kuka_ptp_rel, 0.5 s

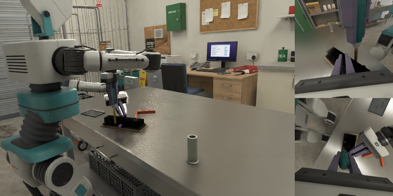R joints 84 33 -83 120 -93 96 -14, 359 -97 155, 0 0 -100, 98 18 0, 30. L joints 56 12 -74 64 -59 69 -89, 397 -122 67, -45 -77 -46, -86 50 0, 12. Torso joints 347. Base. Camera -490 -983 472, 77 59 -25, 59 -80 -6

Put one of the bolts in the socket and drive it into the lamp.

R: PTP_REL {A1 0.11, A2 -0.09, A3 0.14, A4 -0.04, A5 0.17, A6 0.13, A7 0.06}
R: GRIP(0.0)
